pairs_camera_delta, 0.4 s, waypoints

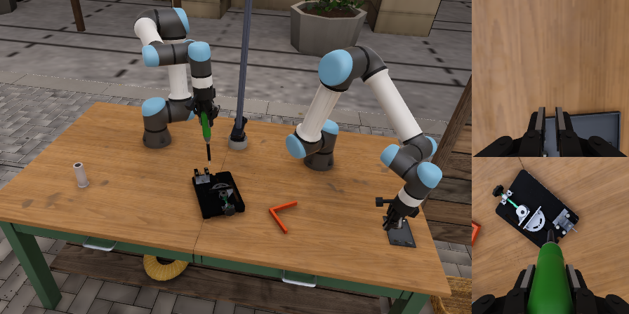R -117 -143 1373, 4 83 56, -83 -29 48, 33. L 571 252 1311, -19 72 67, 19 -64 74, 11. Camera 1048, 3 -80 -60

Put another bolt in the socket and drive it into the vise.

R: position x=-47 y=+9 z=+26 rotation rx=+2.4 ry=-1.0 rz=+4.2 grip=-10 | L: position x=+51 y=+24 z=+3 rotation rx=-4.7 ry=+0.5 rz=-9.4
